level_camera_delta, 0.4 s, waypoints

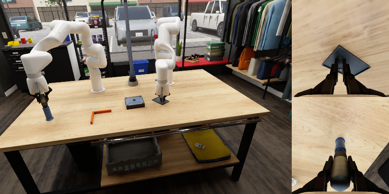R -680 471 954, -1 100 0, -90 -1 -44, 36. L 106 596 1139, 3 99 14, -99 0 17, 10. Camera 629, -2 45 89, 100 4 0

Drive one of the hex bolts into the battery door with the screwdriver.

R500500500500500500464 L500504500500501500500
